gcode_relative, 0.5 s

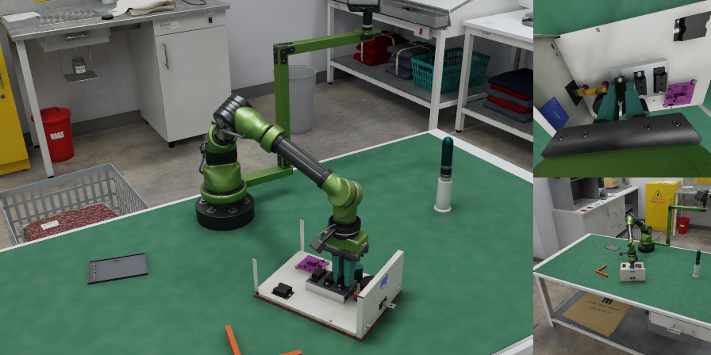R 495 75 67, -1 1 -100, -89 -45 0, 17. Camera 1417 -569 905, -79 40 -46, 47 88 -4

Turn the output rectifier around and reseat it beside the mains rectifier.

G91 G1 X0.2 Y0.0 Z-7.9 A0.0 B0.0 C0.0 S13.7
